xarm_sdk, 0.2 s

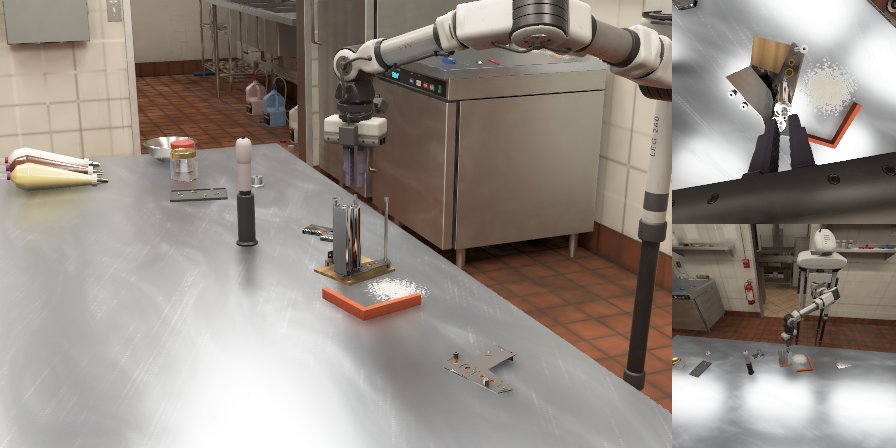R 781 -227 201, 0 0 -100, -72 70 0, 12. Base. Camera 1420 1350 648, -34 -89 -30, -93 36 -1
arm.set_servo_cartesian([780.9, -227.5, 200.5, -180.0, -0.3, -134.1])
arm.set_gripper_position(93)
base.move(0.0, 0.0, 0.0)

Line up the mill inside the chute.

arm.set_servo_cartesian([781.4, -227.6, 200.1, -180.0, -0.3, -134.5])
base.move(0.1, -0.1, 0.0)
